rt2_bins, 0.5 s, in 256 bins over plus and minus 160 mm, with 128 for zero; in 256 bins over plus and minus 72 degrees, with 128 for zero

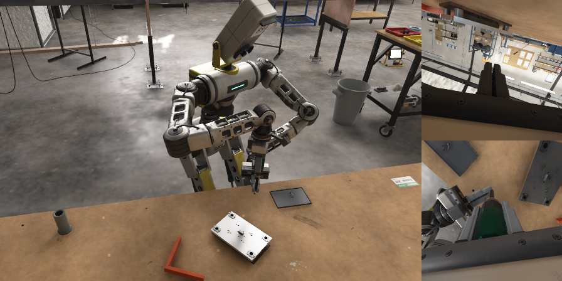R 399 -160 213, 3 2 -100, 53 -85 0, 35. L 392 -153 90, 70 -71 -12, 71 70 0, 3. Base. Camera 944 -883 925, -62 55 -57, 65 76 2

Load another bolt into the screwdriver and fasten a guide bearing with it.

0 132 125 134 128 128 128 197 128 128 128 128 128 128 223 128 128 128
